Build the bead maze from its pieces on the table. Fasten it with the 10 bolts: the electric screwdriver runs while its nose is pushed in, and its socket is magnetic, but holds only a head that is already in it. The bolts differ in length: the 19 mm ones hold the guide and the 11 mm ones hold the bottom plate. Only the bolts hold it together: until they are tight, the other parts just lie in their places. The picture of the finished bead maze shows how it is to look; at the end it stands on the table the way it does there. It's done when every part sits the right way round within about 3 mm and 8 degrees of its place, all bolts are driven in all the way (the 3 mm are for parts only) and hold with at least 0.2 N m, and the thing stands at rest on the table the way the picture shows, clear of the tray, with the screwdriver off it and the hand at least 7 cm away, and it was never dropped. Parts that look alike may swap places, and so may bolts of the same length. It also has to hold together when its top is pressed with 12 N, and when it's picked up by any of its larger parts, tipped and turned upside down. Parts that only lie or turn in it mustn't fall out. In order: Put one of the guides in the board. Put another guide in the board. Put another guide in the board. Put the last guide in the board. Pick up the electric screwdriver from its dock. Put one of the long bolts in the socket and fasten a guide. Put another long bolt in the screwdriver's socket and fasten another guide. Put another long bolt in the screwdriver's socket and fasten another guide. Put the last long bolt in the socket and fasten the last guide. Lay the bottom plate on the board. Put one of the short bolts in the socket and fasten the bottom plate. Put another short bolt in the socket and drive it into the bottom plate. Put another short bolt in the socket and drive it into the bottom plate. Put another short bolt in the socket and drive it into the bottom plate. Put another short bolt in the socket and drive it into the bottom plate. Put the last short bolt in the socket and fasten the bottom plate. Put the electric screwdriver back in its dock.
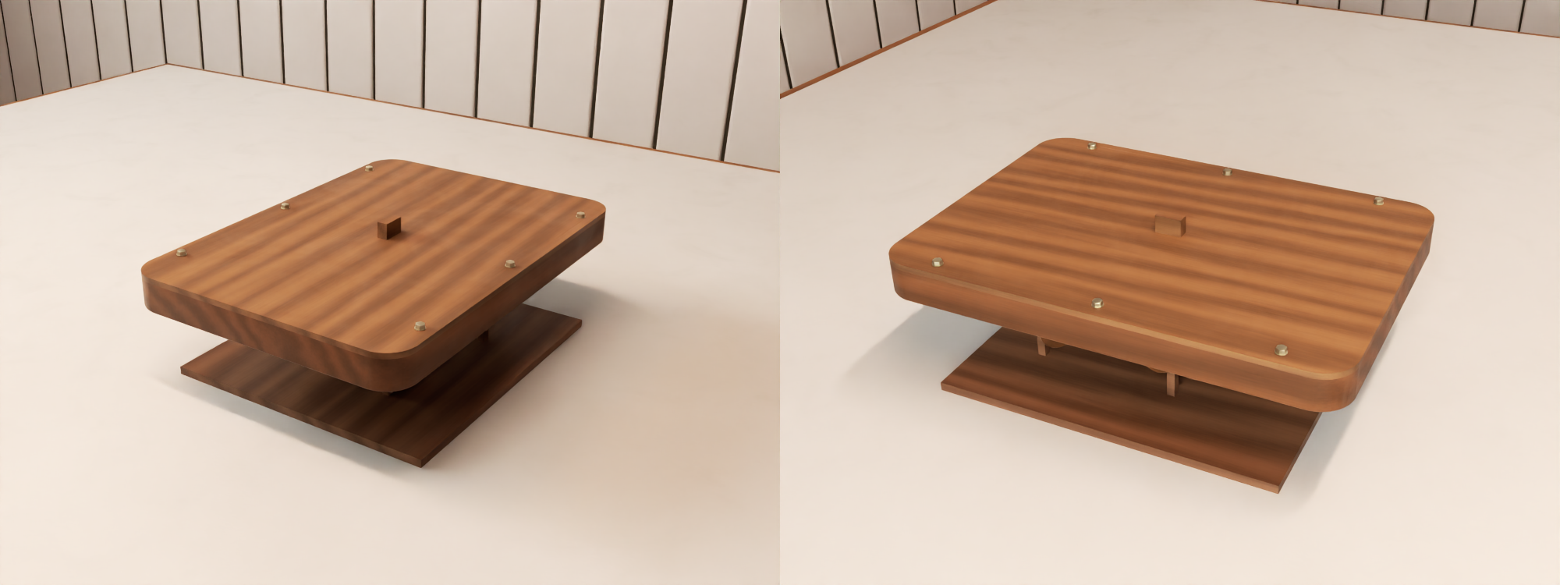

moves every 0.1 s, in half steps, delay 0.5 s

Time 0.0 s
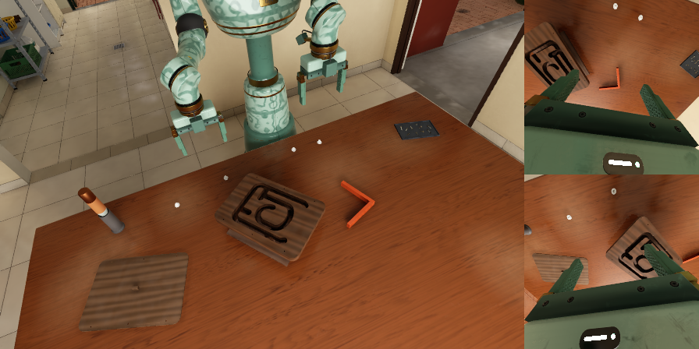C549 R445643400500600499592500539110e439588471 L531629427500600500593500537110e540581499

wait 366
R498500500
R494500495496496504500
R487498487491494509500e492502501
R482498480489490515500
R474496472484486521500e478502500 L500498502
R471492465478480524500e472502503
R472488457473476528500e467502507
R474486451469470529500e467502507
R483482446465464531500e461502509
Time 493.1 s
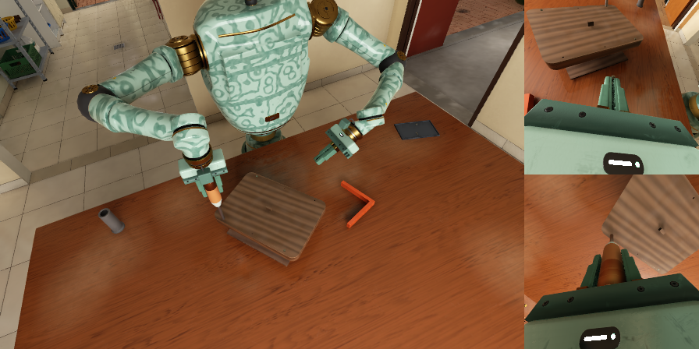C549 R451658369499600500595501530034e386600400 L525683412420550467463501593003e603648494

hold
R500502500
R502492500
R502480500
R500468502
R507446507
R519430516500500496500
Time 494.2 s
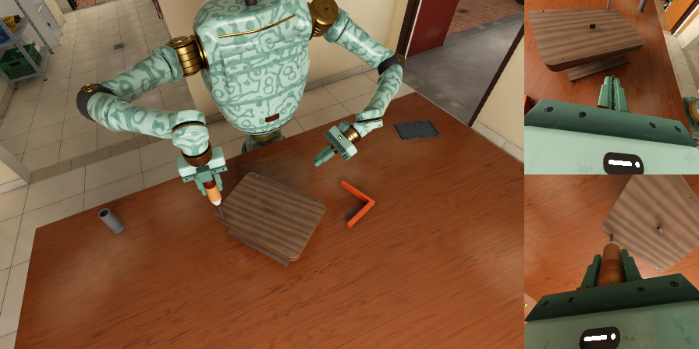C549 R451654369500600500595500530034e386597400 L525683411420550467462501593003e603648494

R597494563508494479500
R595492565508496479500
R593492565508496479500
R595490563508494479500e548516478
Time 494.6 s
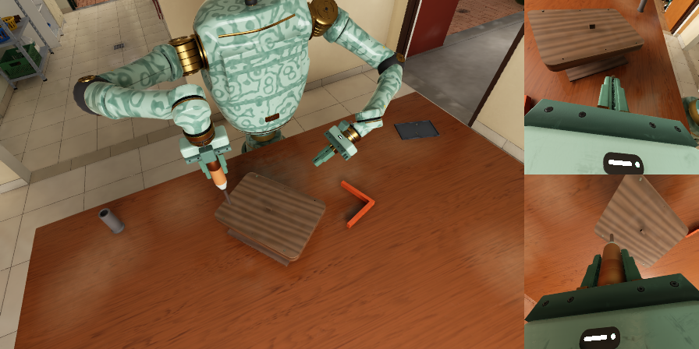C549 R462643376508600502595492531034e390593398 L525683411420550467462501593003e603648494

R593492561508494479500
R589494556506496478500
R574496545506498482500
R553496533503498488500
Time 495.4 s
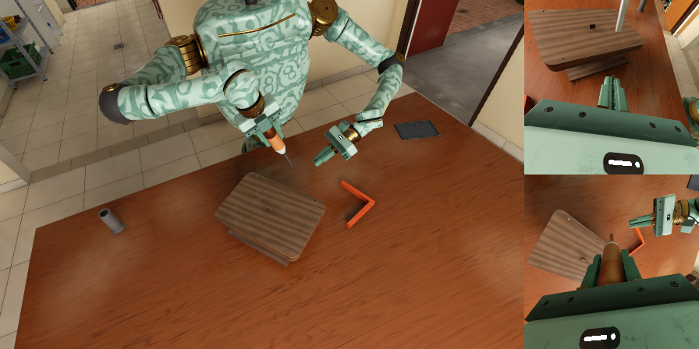C549 R501641401535593514586462536034e410597390 L525683411420550467462501593003e602648494

hold
hold
hold
R500498502
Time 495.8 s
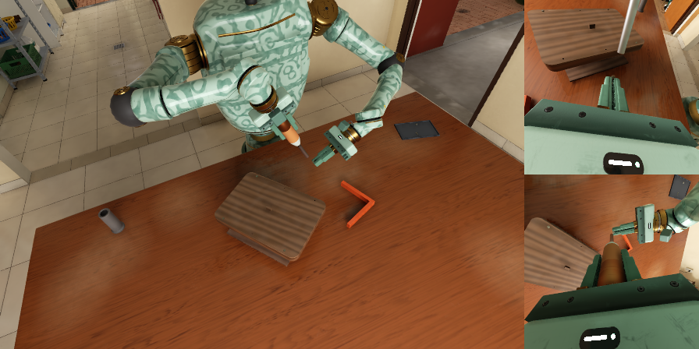C549 R508640405539591516583458536034e414597389 L525683411420550467462501593003e602648494

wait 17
L496492500
L490480497
L488472497
L488474499
L490478499
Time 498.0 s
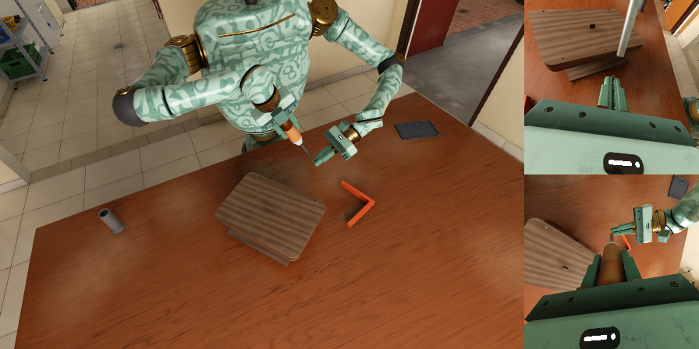C549 R508640405539591516583458536034e415597389 L525683411420550467462501593003e602648494

L492482499
L494486499
L494488499
L494492499
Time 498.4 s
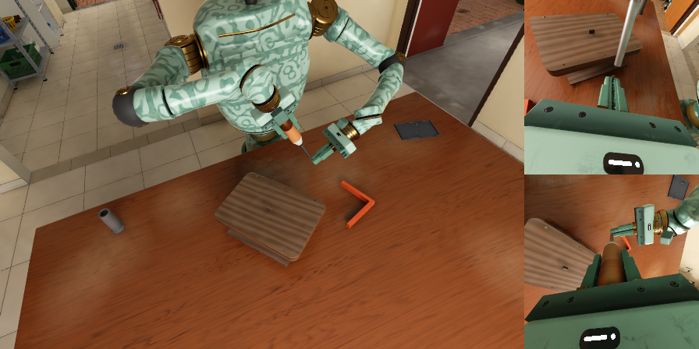C549 R508640405539591516583458536034e415597389 L523678411420550467462501593003e603646492

L494496499
hold
L500496498
L502496498
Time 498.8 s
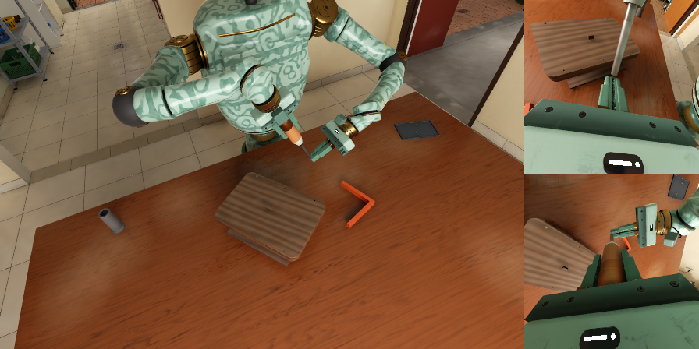C549 R508640405539591516583458536034e415597389 L522675410420550467462501593003e603645491

L502496500
hold
L498498504
L496498502
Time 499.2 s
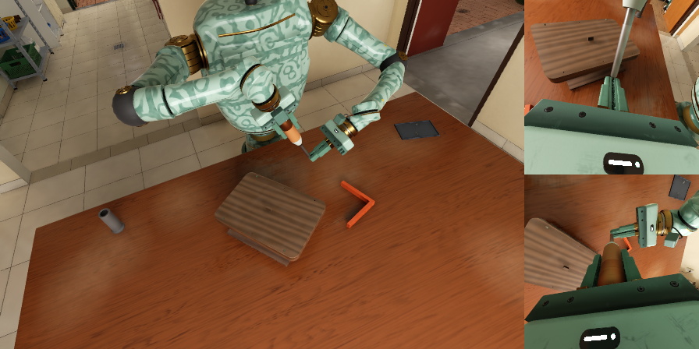C549 R508640405538591516584459536034e415597389 L521675410420550467462501593003e603645491

L496496500
L498492498
L496488498
L494486497
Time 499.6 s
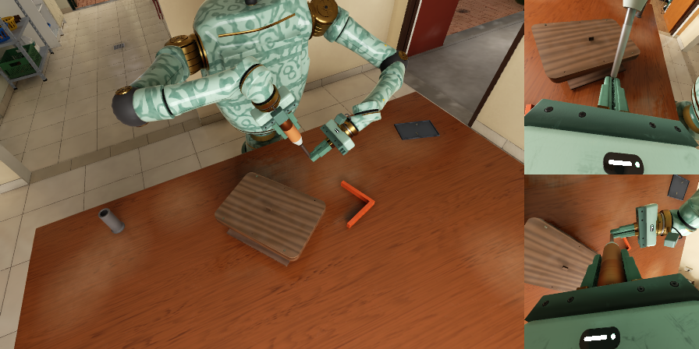C549 R508640405539591516583458536034e414597389 L522675410420550467462501593003e603645491

L494488499
L496488500
hold
hold
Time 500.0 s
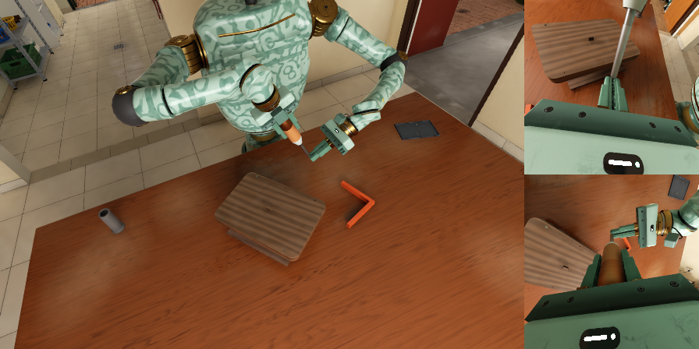C549 R508640405539591516584458536034e415597389 L522675410420550467462501593003e603645490

hold
L498496500
L500500502
L500502502
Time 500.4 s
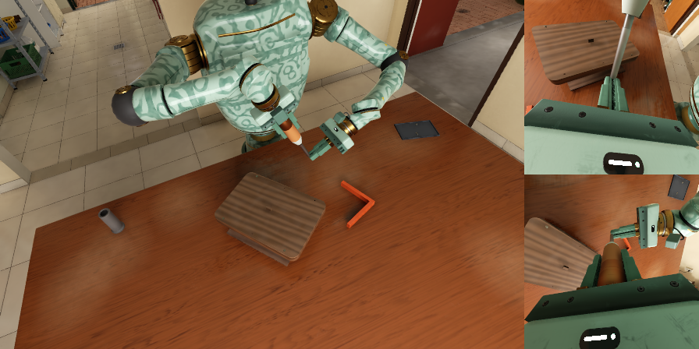C549 R508640405539591516584458536034e414597389 L521673410420550467462500593003e603644490

L500502502
L500502502
hold
hold
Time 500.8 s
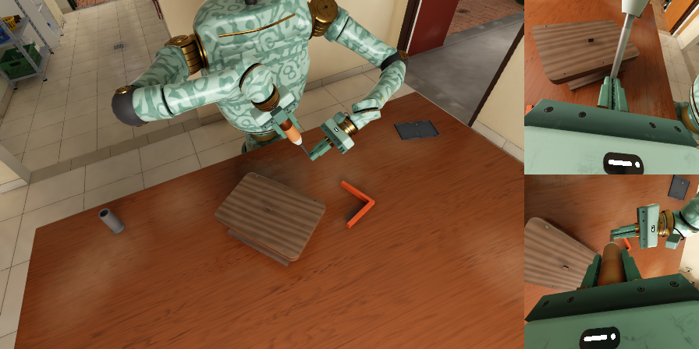C549 R508640405539591516584458536034e414597389 L521674410420550467462500593003e603644490

hold
hold
hold
hold
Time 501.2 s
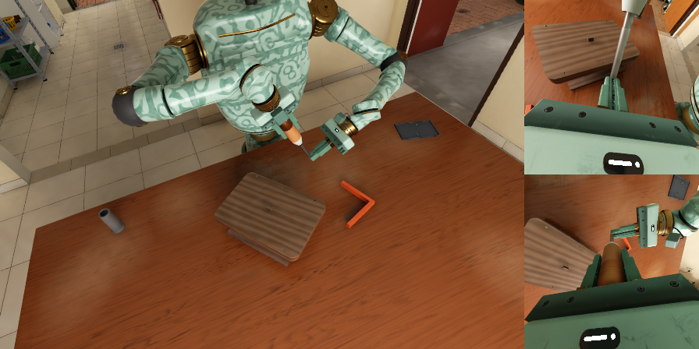C549 R508640405539591516584458536034e415597389 L521674410420550467462501593002e603644491

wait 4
L500500500500500500515
L500500500500500500508
hold
hold
L502498504
L511492507
R502496496498498502500 L521486510
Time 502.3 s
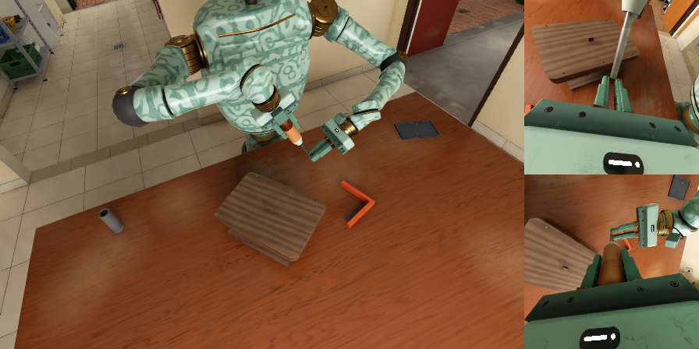C549 R508640405539591516584458536034e415597389 L522674410420550467462501593010e603645491

R510496483493494509500 L525484510
R521494466488486519500 L527486510500502498500
R537490447483480529500 L535492515499504492500
R544486434479474536500 L546498524497506484500
R540490429474472542500 L565500534498510476500
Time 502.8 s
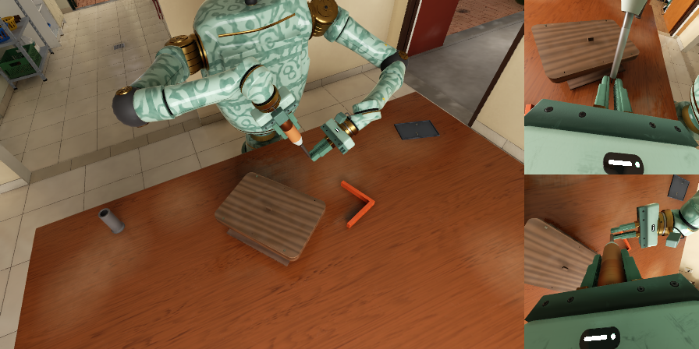C549 R508640405539591516583458536034e415597389 L522674411420550467462501593010e604644491

R536496433477474536500 L580502543497512470500
R535514445484484521500 L592506550497514466500
R530526459 L596512553495516461500
R518528476 L594516551493522461500
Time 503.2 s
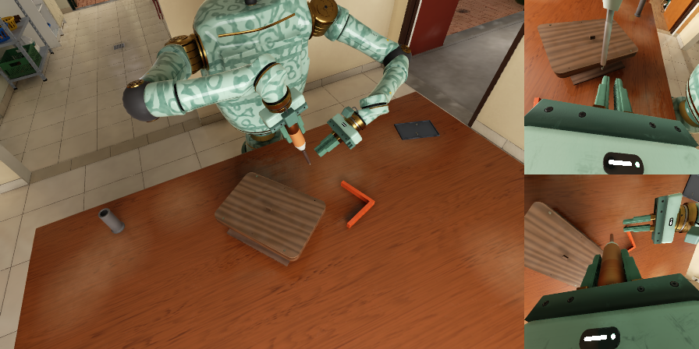C549 R512640398525596512584472546034e426592389 L528671413421551468463502593010e607641495

R509520489 L594516549491530461500
R504516498 L594516549489536463500
R502510500 L594520549489538463500
L596528551489540463500
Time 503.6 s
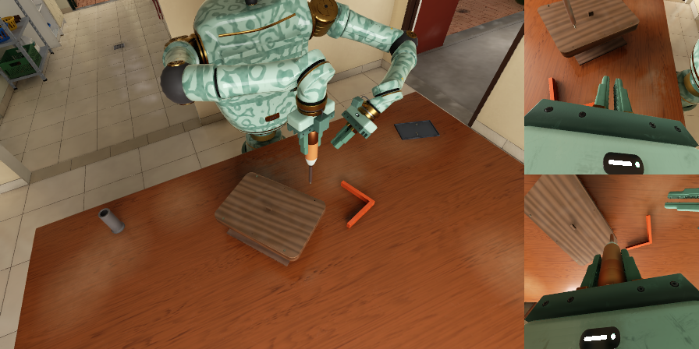C549 R521641384500600500578500562034e450589393 L547672423432568473473512596010e613630506

R498500502 L596532549489540463500
R498498502 L596532547491542467500
L596532545495544469500
L596534547497544470500
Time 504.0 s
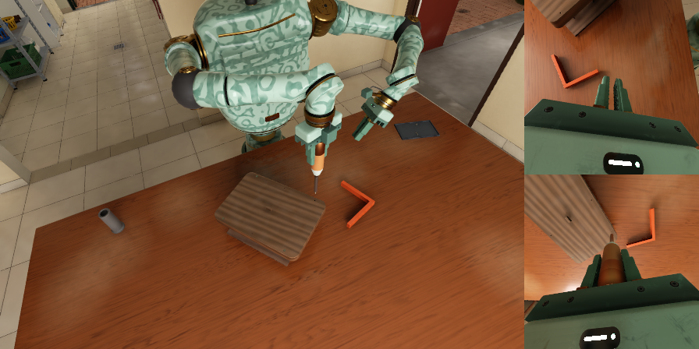C549 R523646382500600499578500562034e452591393 L564675432446581479495522597010e615624513

L596536547497542472500
L600536549497542472500
L598536547498542474500
L594536549500544476500
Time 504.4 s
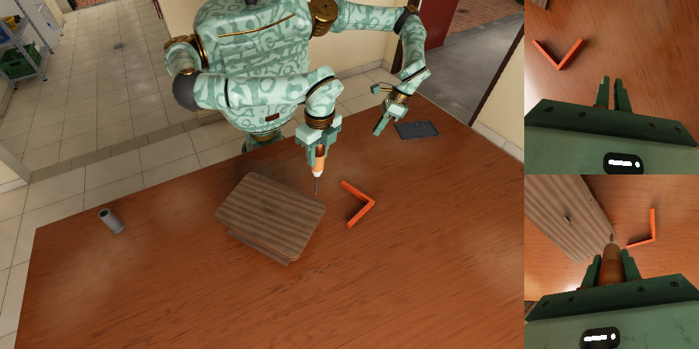C549 R523647382500600499578500562034e452592393 L586682443464592486533526591010e616619522

L588534546502546480500
L588532546504546482500
L584532544504544482500
L571530537502542482500
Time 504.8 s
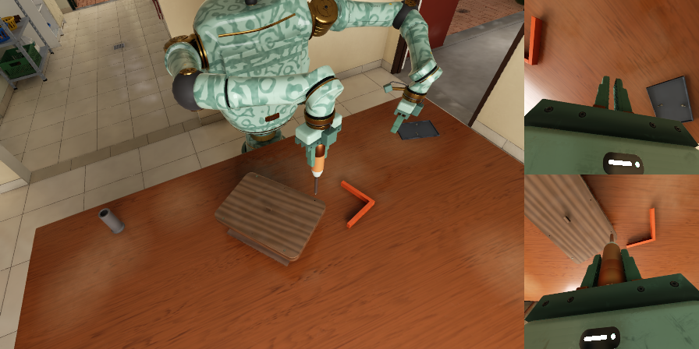C549 R524647382500600499578500562034e452592393 L607690453480598493563518575010e615616528

L558530529501534486500
L540532522501518492500
L523536514
L509534507
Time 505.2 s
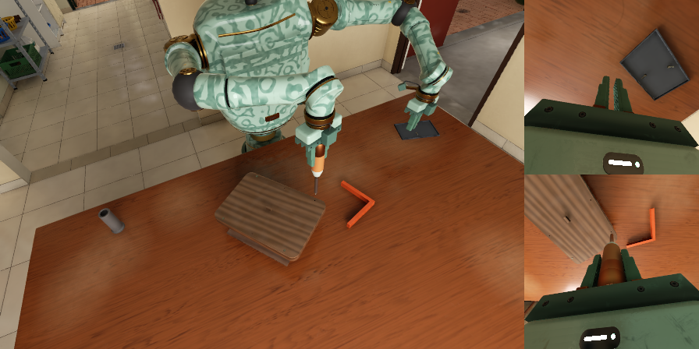C549 R524647382500600499578500562034e452592393 L626697463492600499586507550010e615616530

L502528504
L498514502
hold
hold
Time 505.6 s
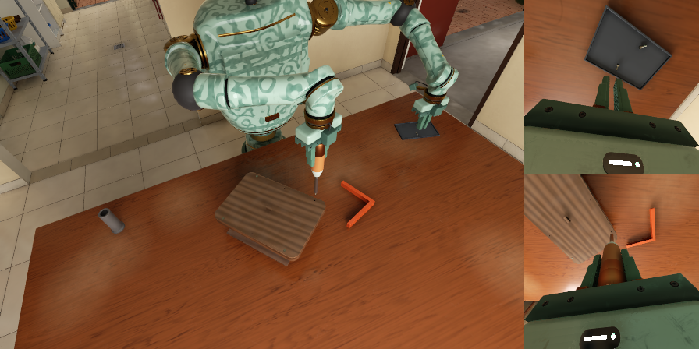C549 R524647382500600499578500562034e452592393 L637704468500600501595500533010e615618530

hold
hold
hold
hold
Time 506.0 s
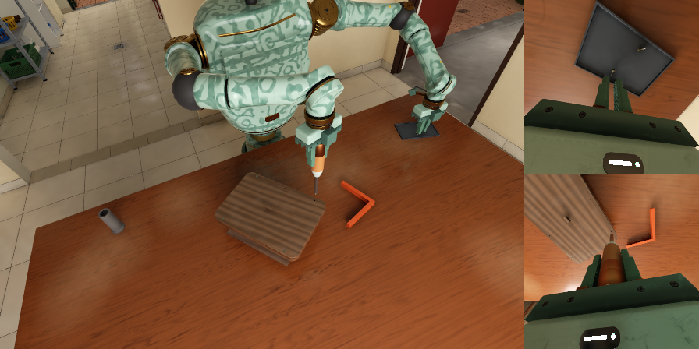C549 R524647382500600499578500562034e452592393 L637709469500600501594500533010e615619529

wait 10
R500498500 L500500502500502500500
R498510500 L497506510
R496522500 L493514515500502500500
R496526500 L493516515500502500500
R498520502 L495512510500502500500
R498514502 L499508506
R498508502 L500508502
R498504500 L500508500
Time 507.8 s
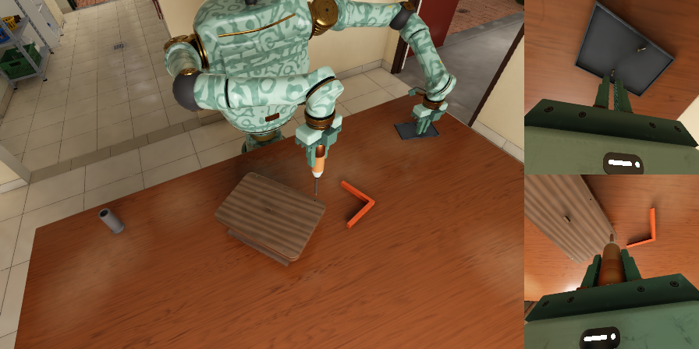C549 R523648381500600499578500562034e452593392 L637710470500600500595500532010e614619529

R498502500 L500508500
R500502502 L500504502
R500502502 L500500502500500500497
R500502502
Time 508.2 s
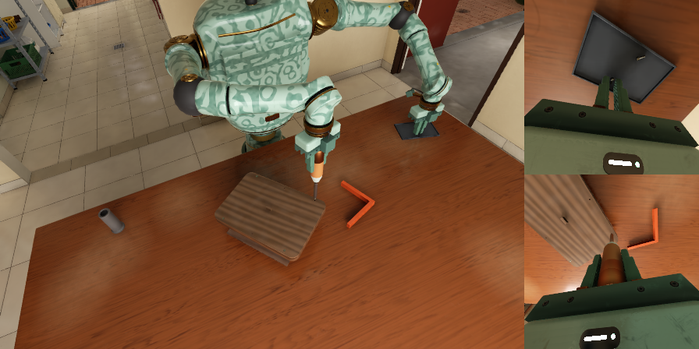C549 R523653381500600499578500562034e451596392 L636713472500600501595500531010e614620530

R498502502
R498502502
R500500500
R500498500 L499500506
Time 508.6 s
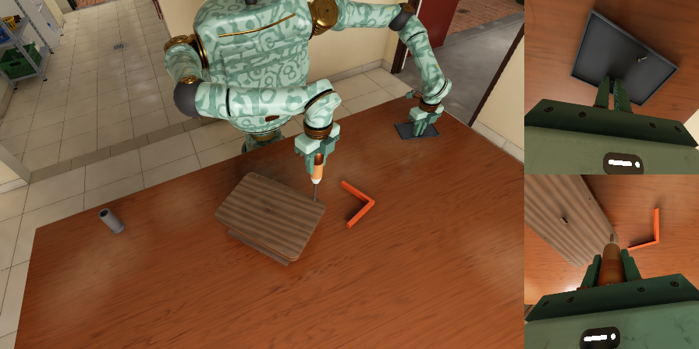C549 R523654381500600499578500562034e451596392 L636714472500600501595500531010e614621529

L501500512
hold
L502498504500500500503
hold
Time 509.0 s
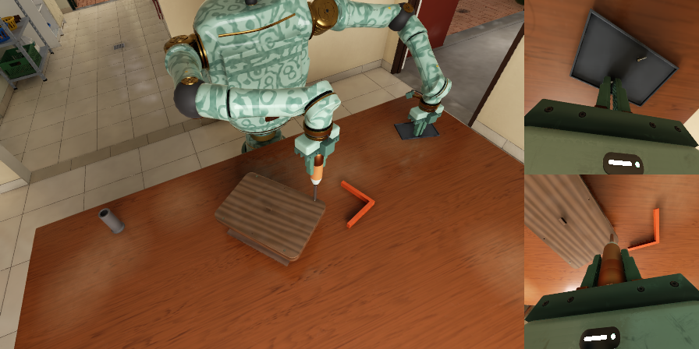C549 R523655381500600499578500562034e451597392 L636714472500600501595500531007e614621529

hold
hold
hold
L500500498
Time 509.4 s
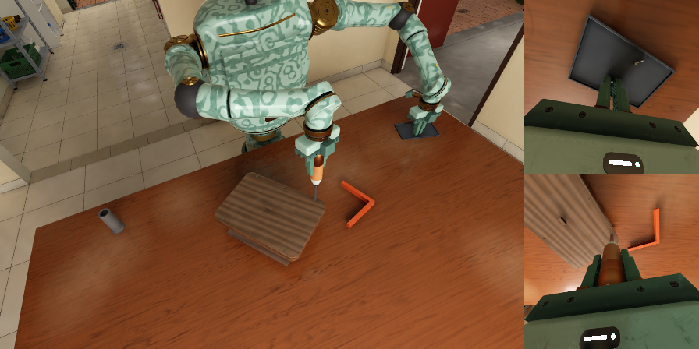C549 R523655381500600499578500562034e451597392 L637714473500600501595500531007e614620530

L500500496
L501500494
L501500494
hold
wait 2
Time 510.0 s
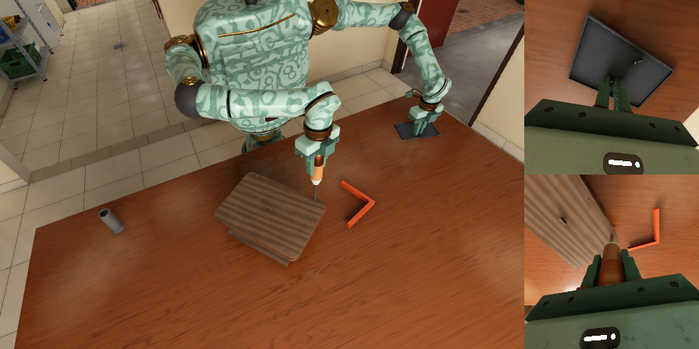C549 R523655381500600499578500562034e451597392 L637714473500600501595500531009e614620530

hold
hold
hold
R500500502
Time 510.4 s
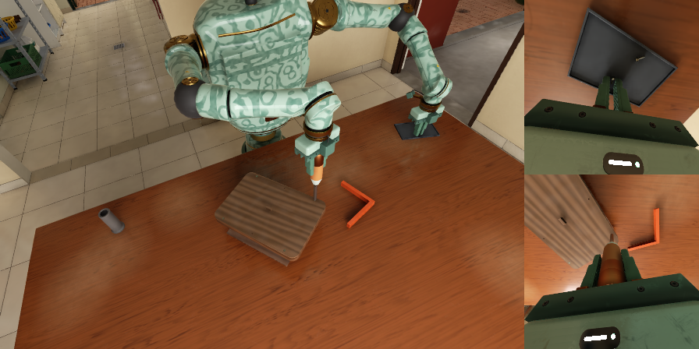C549 R523655381500600499578500562034e451597392 L637714472500600501595500531009e614621529

R500504502
R500508502
R498508500 L500500500
R498510500
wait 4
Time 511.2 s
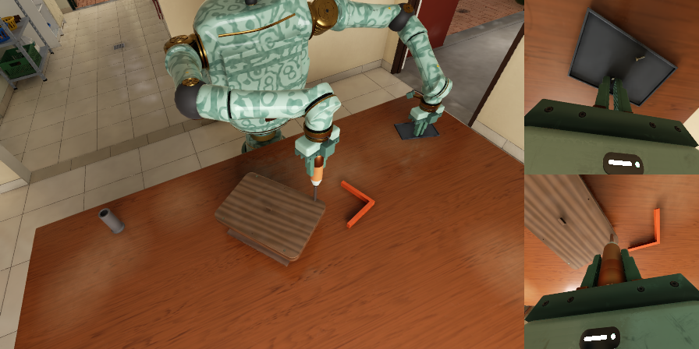C549 R523656381500600499578500562034e451597392 L637714472500600501595500531009e614621529

hold
hold
R500506500
hold
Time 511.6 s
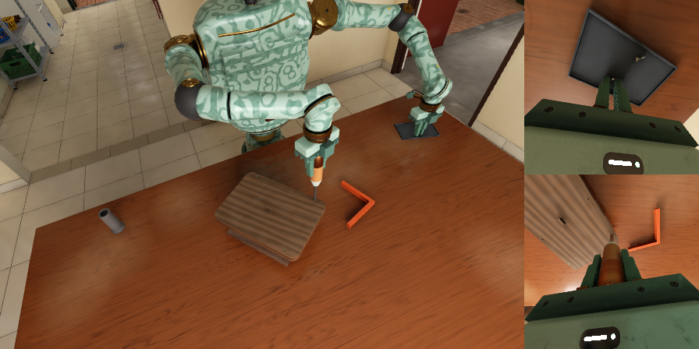C549 R523657381500600499578500562034e451598392 L637714472500600501595500531010e614621529

R500506500
hold
R500506500
R500508500 L500500498
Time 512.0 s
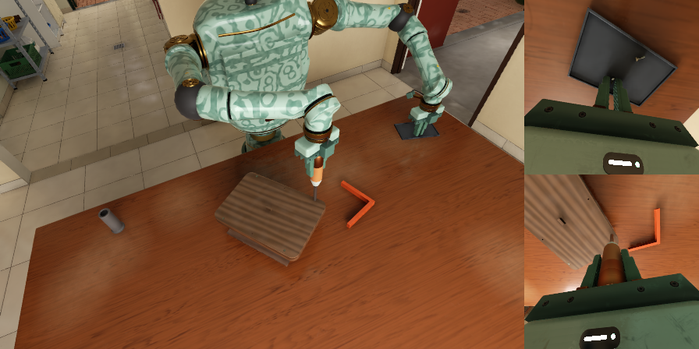C549 R523657381500600499578500562034e451598392 L637714472500600501595500531010e614621529

L500500496
L501500494
L500500496500500500497
hold
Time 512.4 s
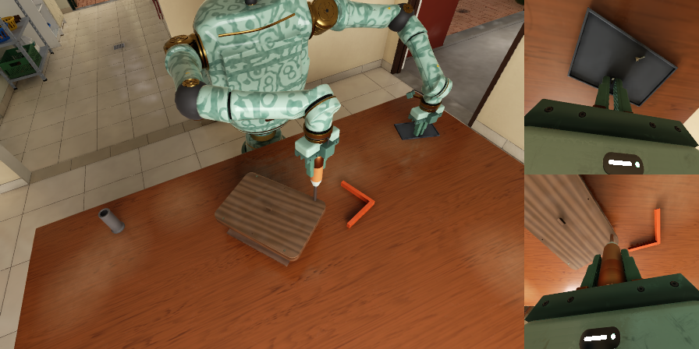C549 R523657381500600499578500562034e451598392 L637714472500600501595500531010e614621529

L500500500500500500497
R498508500
L500498500
L500484502500500498507
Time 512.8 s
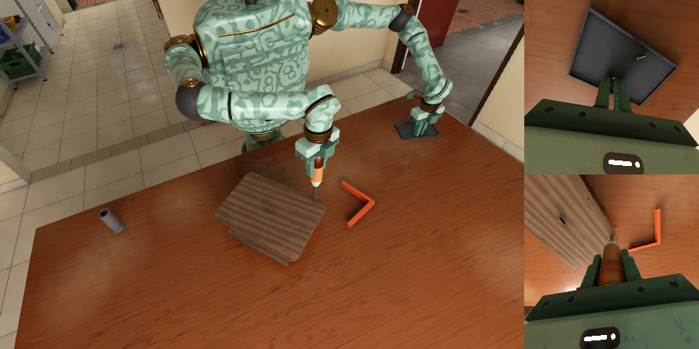C549 R523657381500600499578501562034e452598392 L637714471500600501595500531009e614621528

R500506500 L498466502
L488450497500496502500
L475442488499490506500
L446450471499474510500
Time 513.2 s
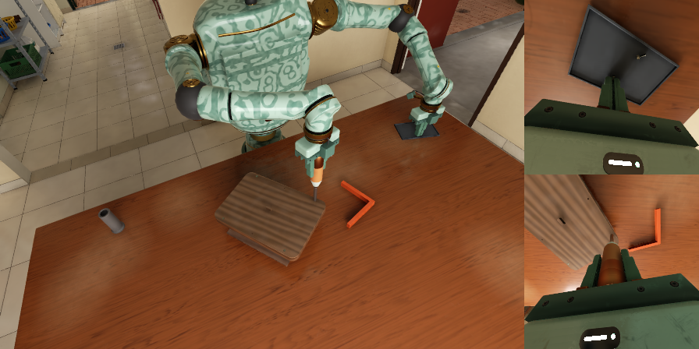C549 R523658381500600499578500562034e451598392 L637714471500600501595500531002e614621528

R500508500 L420466457499460516500
L404476449496452518500
L402480447496452520500
L400478449498452522500
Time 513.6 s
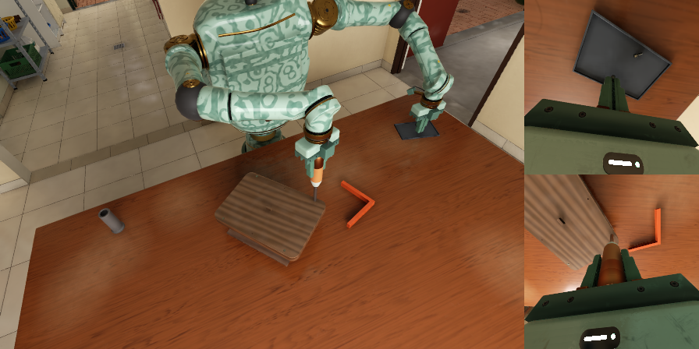C549 R523658381500600499578501562034e451598392 L636707471500600500595500533003e615616531

L396478450500452524500
R498508500 L394476450502452526500
L396474448503454530500e503514470
L396472447503454530500
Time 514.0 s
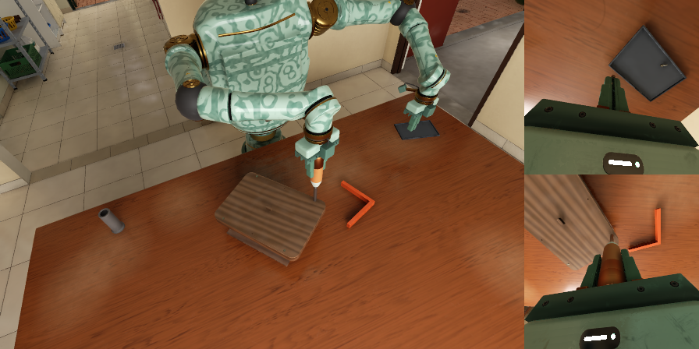C549 R523658381500600499578501562034e452599392 L619700462490599497581510558003e615617529

R500506500 L401472445503454530500
L401476445507454533500
R500508500 L401480445511456537500
L398482447513458539500
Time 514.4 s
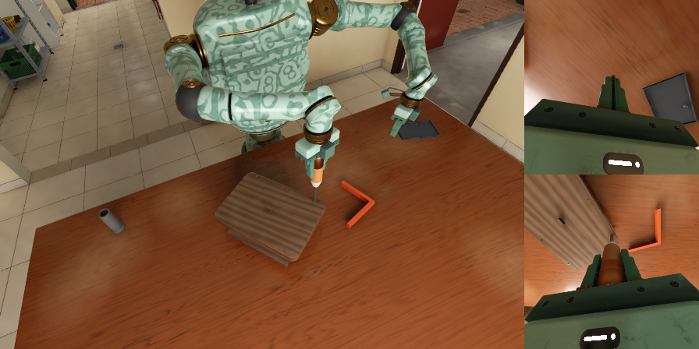C549 R523658381500600499578501562034e452599392 L601696453478597492558520579003e615620526

L398480447513460539500
L401480445513460539500
L405484445511464537500
L400488447509472539500
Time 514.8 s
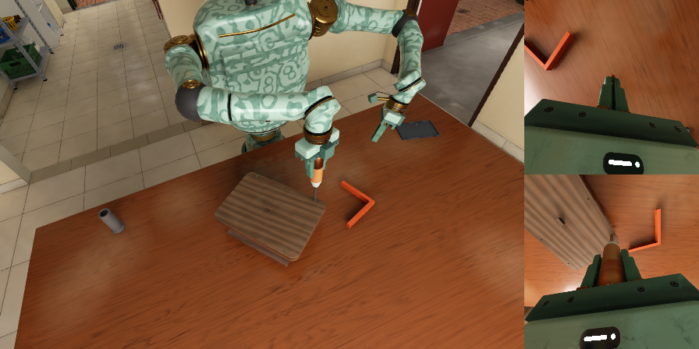C549 R523658382500600499578500562034e451599392 L577690440458589484519525595003e615626516

L396492447505480539500
L398494447503484538500
L406496451503484534500
L425498461501488528500
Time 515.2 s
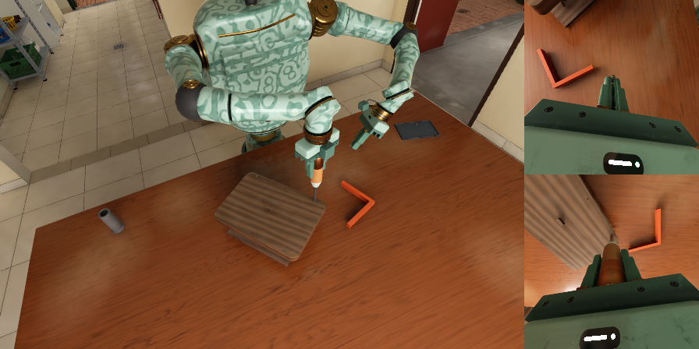C549 R523658381500600499578500562034e451599392 L556686428440577477485517597003e612633507

L447496469500490520500
L470498481499494512500
hold
hold
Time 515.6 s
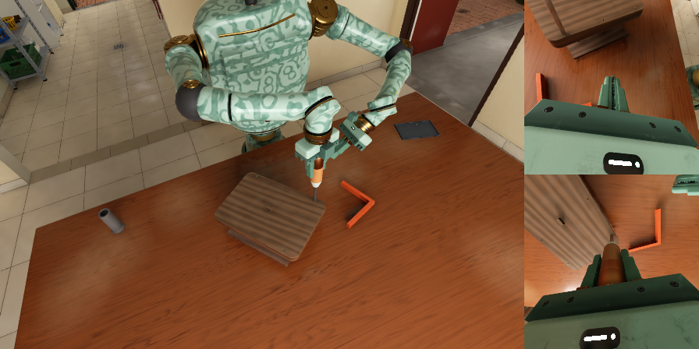C549 R523658381500600499578500562034e451599392 L537684418427562472469507595003e608641499

L502500500500500500500
hold
hold
hold
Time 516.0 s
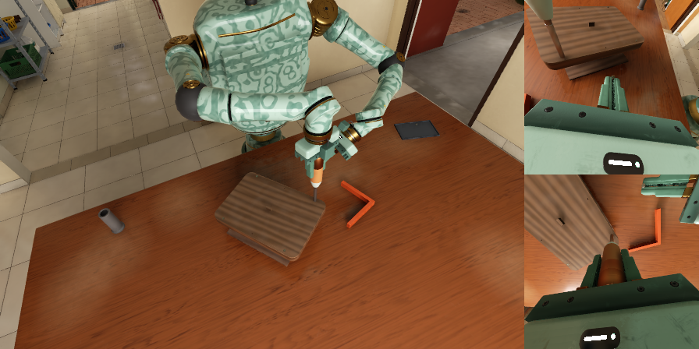C549 R523658381500600499578500562034e451599392 L525683412420550467462501593003e603648494

R500506500
R498498500
R498488500
R498478500
R498468500
R498446504
R495436510
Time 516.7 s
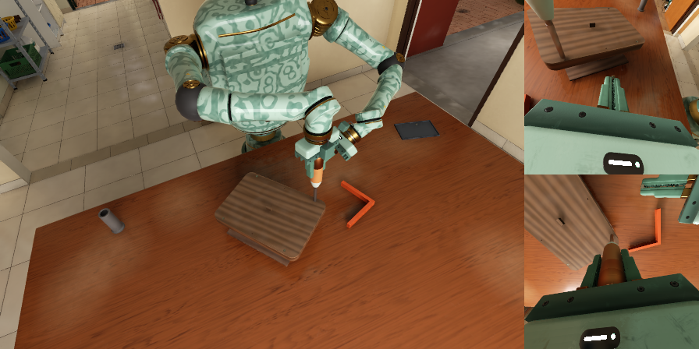C549 R523658381500600499578500562034e451599392 L525683412420550467462501592003e603648494

R486440525507508491500
R474456546514516477500
R460470565519522466500
R453482576522526462500
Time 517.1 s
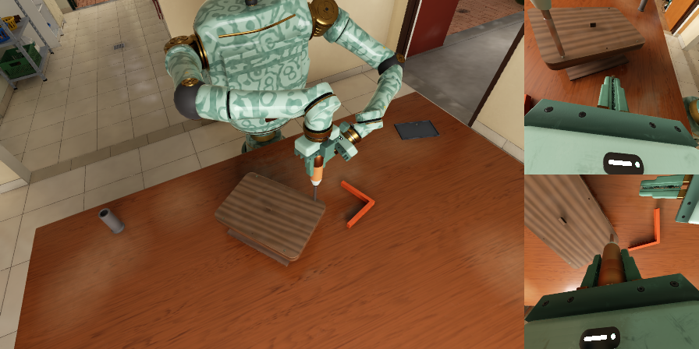C549 R523653381500600499578500562034e451595392 L525683411420550467462501593003e603648494

R457490572523524466500
R464490561521520472500
R474492542514514479500
R482494526509508489500
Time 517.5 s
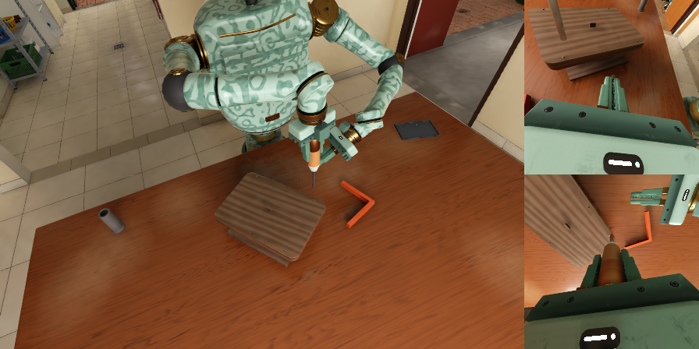C549 R519643388511599505582488556034e437591390 L526684411420550467462500592003e603648494

R486498519505504494500
R489498515
R491498509
hold
